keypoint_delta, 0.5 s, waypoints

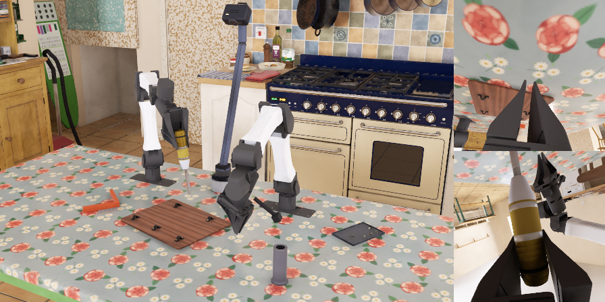R -152 560 1728, 41 36 -84, 91 -8 41, 36. L 29 769 1525, -34 91 22, -58 -2 -82, 10. Camera 1600, 0 32 95, 100 1 0

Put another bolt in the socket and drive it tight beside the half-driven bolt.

R500500500509499504491501496 L680496531528511445505513455
